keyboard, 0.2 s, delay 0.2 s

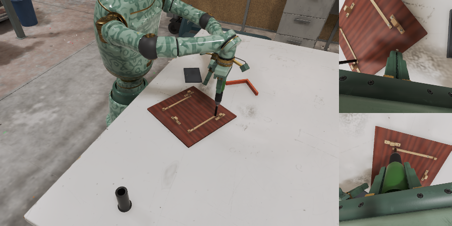R 221 614 831, 0 100 0, -43 0 -90, 36. L 191 728 1026, -40 81 -43, 18 53 83, 2. Base. Camera 792, 0 68 74, 100 0 0

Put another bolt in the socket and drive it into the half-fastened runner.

R> x36 L> d4 f2 s17 i7 q15 j11 x2
